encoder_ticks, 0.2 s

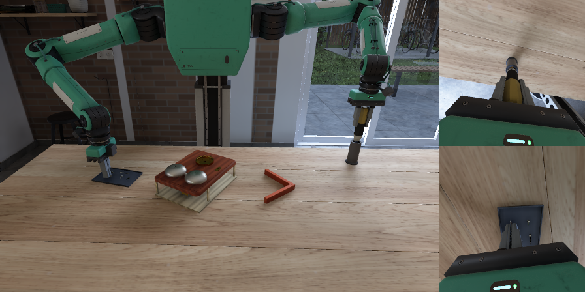R joints 55 64 -92 111 -118 66 -30, 446 -345 23, 1 0 -100, -99 12 -1, 2. L joints 66 109 -95 122 82 -63 16, 291 572 164, -1 -1 -100, 3 -100 1, 28. Torso joints 702. Base. Camera 1284 92 537, -90 -4 -43, -4 100 -1
2678,2779,1005,3312,706,2794,1703,2,2800,3288,972,3431,2986,1336,2225,28,702,0,0,2048

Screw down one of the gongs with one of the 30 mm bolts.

2675,2803,1018,3310,761,2753,1651,0,2814,3324,1042,3458,3033,1263,2207,0,703,0,0,2048
